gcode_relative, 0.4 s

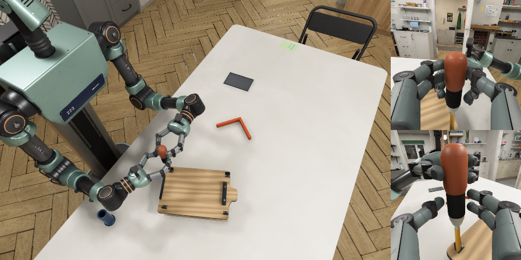R 493 -24 217, 32 95 0, 95 -32 0, 35, tips 0 -27 145, 12 25 146, -12 25 147. L 495 -15 264, 1 -100 -4, -100 -1 1, 27, tips 0 22 145, 12 -23 146, -12 -23 146. Base. Camera 869 -334 1088, -32 46 -83, 86 51 -5

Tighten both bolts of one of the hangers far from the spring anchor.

T1 G91 G1 X-0.1 Y-0.3 Z0.0 A0.0 B0.0 C0.0 S11.5
T1 M100 (thumb) 0.0 5.6 -0.1
T1 M100 (index) 0.0 -3.2 0.1
T1 M100 (middle) 0.0 -6.5 0.0
T2 G91 G1 X-0.4 Y0.5 Z-0.2 A0.0 B0.0 C0.0 S12.7
